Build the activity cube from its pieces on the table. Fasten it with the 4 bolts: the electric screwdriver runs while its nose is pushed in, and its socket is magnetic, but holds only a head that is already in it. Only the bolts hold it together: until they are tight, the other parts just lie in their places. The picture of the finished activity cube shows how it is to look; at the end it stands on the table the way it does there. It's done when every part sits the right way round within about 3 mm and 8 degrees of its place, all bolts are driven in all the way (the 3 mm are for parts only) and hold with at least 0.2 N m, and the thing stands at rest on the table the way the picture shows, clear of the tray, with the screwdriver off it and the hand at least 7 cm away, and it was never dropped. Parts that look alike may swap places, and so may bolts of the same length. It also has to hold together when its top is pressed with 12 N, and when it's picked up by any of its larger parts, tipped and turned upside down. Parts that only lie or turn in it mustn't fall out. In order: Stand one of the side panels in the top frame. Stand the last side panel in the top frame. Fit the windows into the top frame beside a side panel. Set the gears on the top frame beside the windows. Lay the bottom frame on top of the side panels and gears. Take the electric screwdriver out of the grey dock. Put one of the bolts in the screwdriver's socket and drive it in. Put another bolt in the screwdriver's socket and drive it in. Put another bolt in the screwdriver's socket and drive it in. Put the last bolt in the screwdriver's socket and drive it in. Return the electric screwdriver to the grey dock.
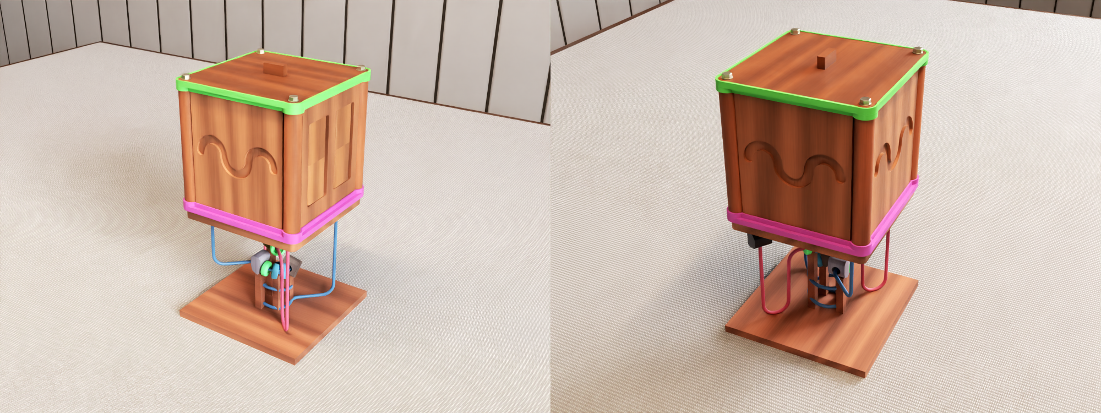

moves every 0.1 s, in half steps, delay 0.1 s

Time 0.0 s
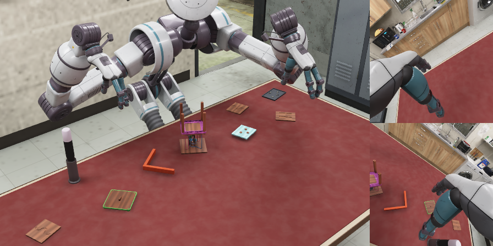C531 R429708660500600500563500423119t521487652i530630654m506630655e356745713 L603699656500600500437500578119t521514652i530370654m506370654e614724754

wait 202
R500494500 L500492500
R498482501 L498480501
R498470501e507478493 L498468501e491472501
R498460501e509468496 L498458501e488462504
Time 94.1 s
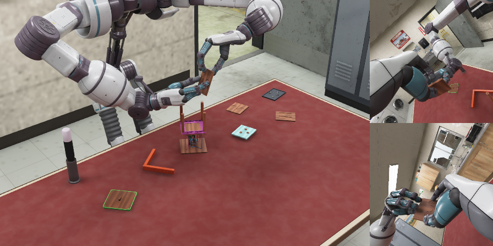C531 R511692655586475546543484411033t522521653i521594655m508555578e374640638 L519681661464588468583546531028t521466653i534418655m509418654e586655791

hold
hold
hold
hold
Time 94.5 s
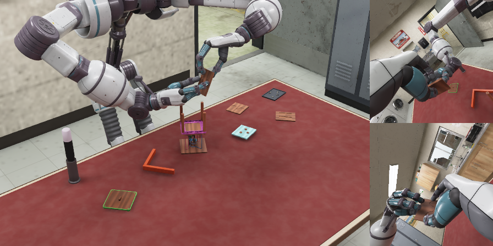C531 R511692655586475546543484411033t522521653i521594655m508555578e374640638 L518683660464588468584546531028t521466653i534418655m509418654e586656790

hold
Lt500497500i500501500m500501500
Lt500494500i500505500m500504500
Lt500494500m500505500
Lt500495500i500505500m500505500
Lt500495500i500505500m500505500
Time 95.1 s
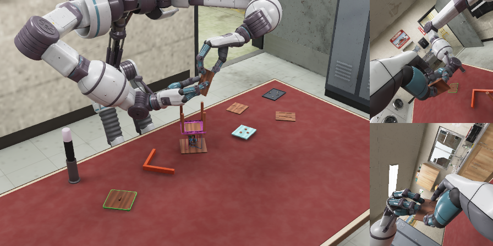C531 R511692655586475546543484411033t522521653i521594655m508555578e374640638 L518683660464588468584545531020t521462653i534422655m509421654e586656790

Lt500495500i500505500m500505500
Lt500495500i500505500m500505500
Lt500495500i500505500m500505500
Lt500495500i500505500m500505500
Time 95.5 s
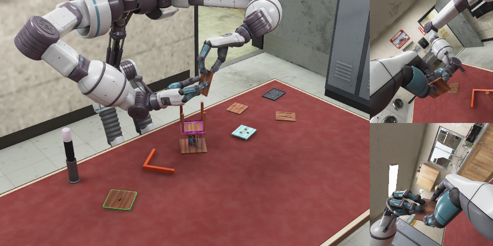C531 R511692655586475546543484411033t522521653i521593655m508555578e374640638 L518683660464588468584545531009t521456653i534428655m509427654e586656790

Lt500495500i500506500m500505500
Lt500499500i500501500m501500500
Lt501490496i499504498m500503498
Lt502480492i497508496m499507495
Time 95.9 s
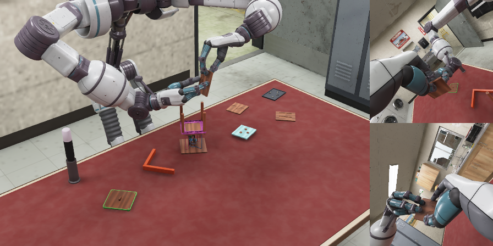C531 R511692655586475546543484411033t522521653i521593654m508555578e374640638 L518683660464588468584545531003t521455654i534431655m509431655e586656790

Lt503473489i497513495m499512494
hold
hold
Li497512495
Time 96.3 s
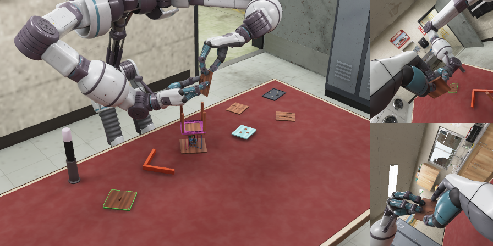C531 R511692655586475546543484411033t522521653i522593654m508555578e374640638 L518683660464588468584545531000t521452653i534432655m509431654e586656790

hold
hold
hold
hold
hold
hold
hold
hold
hold
hold
hold
Lt503475490
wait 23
Li498511495
hold
hold
hold
hold
hold
hold
Li498511496
hold
hold
hold
hold
hold
Lm498511494
hold
hold
Lm499511495
hold
Rt500509499i501491499m500500502
Rt499499500i500501500m500499507
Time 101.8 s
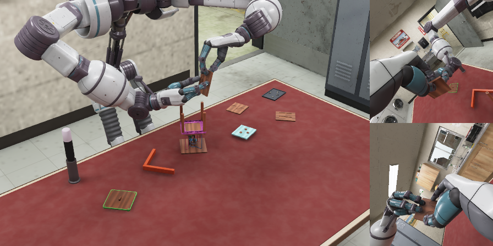C531 R511692655585475546543484411033t522521653i522593654m508555578e374640638 L518683660464588468584545531000t521452653i534431654m508431654e586656790

Rt499490500i500512500
Rt499487500i500515500m500498510
Rt500488500m500500509
Rt500494500
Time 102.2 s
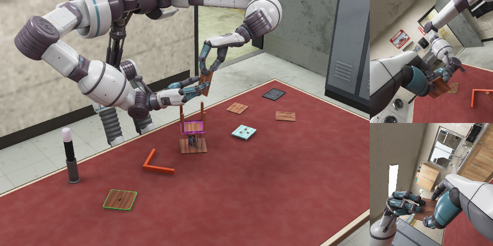C531 R511692655586475546543484411044t521514653i521603655m508554586e374640638 L518683660464588468584545531000t521452653i534431654m508431654e586656790

hold
hold
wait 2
R497500500
R492502496
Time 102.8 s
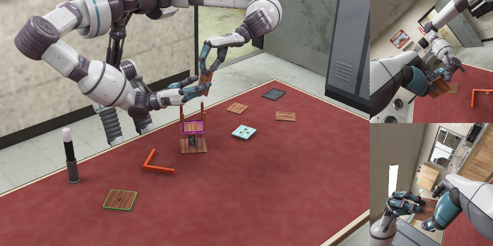C531 R511692655586475546543484411053t521508653i521608655m508554593e374640638 L518683660464588468584545531000t521452653i534431654m508431654e586656790

R481506491
R471510484
R459512478 L497498502
R447514471 L494494509499502498500
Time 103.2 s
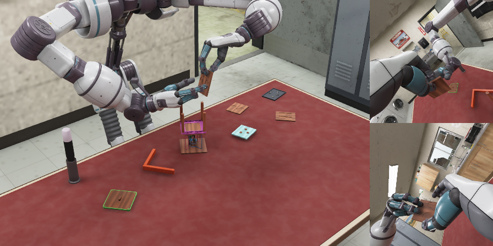C531 R507693652586475545543484411053t521508653i521608655m508554593e370640638 L518683660464588468584546531000t521452653i534431654m508431654e586656790

R441504469 L490490520499506496500
R442484470 L484488529499510491500
R446468472 L478488541497518485500e503476510
R446464472 L472490554495524479500
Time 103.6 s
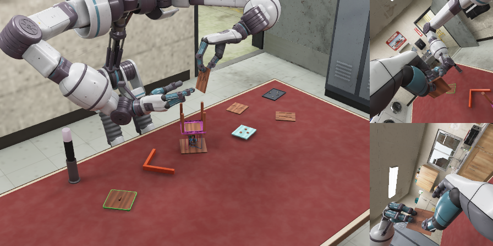C531 R495692646586475545542484411053t521508653i521608655m508554593e358640641 L516681665466589469587542526000t521452653i534431654m508431654e587655792

R446464472 L468494562495528476500t503476491
R447464474 L467496563496528478500e501472512
R444466474 L468500562496528478500
R443468472 L470502561496530478500
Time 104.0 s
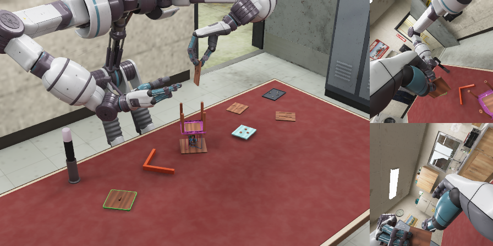C531 R483685641586475545542484411053t521508653i521608655m508554593e342637647 L510680678475592470596528506000t521452653i534431654m509431654e587650795

R443472472 L470508561498530480500m499511494e500480503
R442474470 L472510560498530480500
R439476470 L475512558498532480500
R438480468 L475514555498532480500e498484497
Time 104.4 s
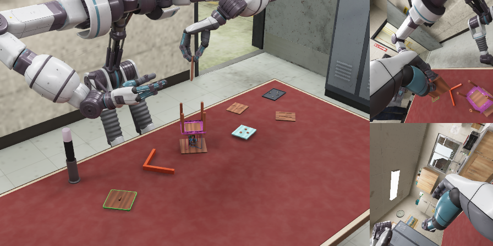C531 R469678634586475545542484411053t521508653i521608655m508554593e322640658 L504682693484594471598510481000t521452653i534431654m508431654e588645797

R438486468 L477518554499532481500
R435488468 L479520552499532481500
R435494468 L481524548499532481500e497490492
R435500468e428596561 L482526547499532481500
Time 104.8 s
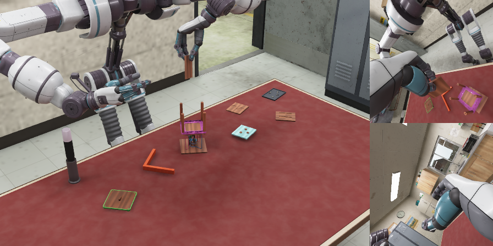C531 R457676628586475545542484411053t521508653i521608655m508554593e310646665 L500686702490595471592498462000t521452653i534431654m508432654e587644797

R436506470 L485528545500532483500
R438514468 L487534544501532484500e498498487
R438512468 L489532540498534484500
R439522470 L492538537498534484500
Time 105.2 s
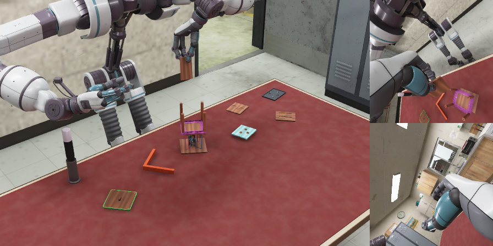C531 R444677622586475545542484411053t521508653i522608655m508554593e298667679 L498692712495596471580486441000t521452653i534431654m508432654e587642796

R441528473 L495542533499532486500
R444530474 L496542532501532484500e495500479
R444534474 L498546528501534484500
R444536474 L500548524501534484500i498512495
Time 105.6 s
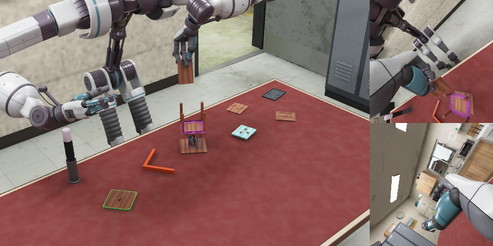C531 R431683616586475545542484411053t521508653i522608655m508554593e293674686 L497701719499596471561478424000t521452653i534431654m508432654e586643793

R448544476 L501554522502534486500
R452546475 L503556518501534487500e493512473
R456548477 L507560513501534487500i497511496
R455548478 L509564509502534486500t503476490
